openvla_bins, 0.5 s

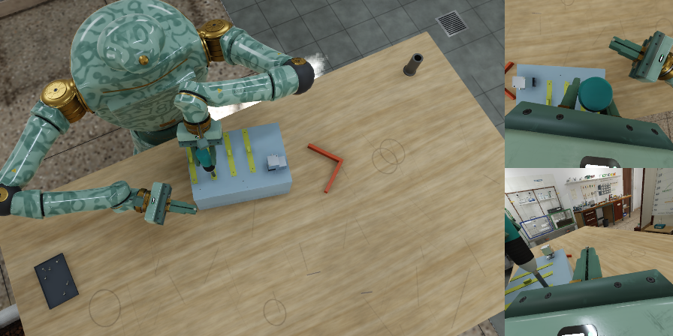R -169 117 1182, 98 17 -2, -17 94 -31, 2. L -128 -20 1153, 7 71 70, -100 6 4, 33. Base. Camera 1384, 0 -32 -95

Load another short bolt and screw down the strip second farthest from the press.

128 128 128 128 128 128 0 129 130 127 131 121 130 2 128 128 128
